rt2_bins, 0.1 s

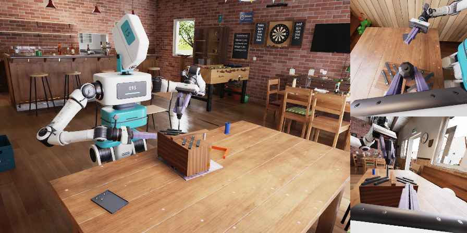R 461 -67 997, 43 90 -11, 90 -43 0, 2. L 418 134 1087, 15 -56 -82, -97 -26 0, 34. Base. Camera 1385 -744 1457, -72 63 -30, 65 76 4

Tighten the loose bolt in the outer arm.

0 128 128 128 128 128 128 255 128 128 125 128 128 128 207 128 128 128
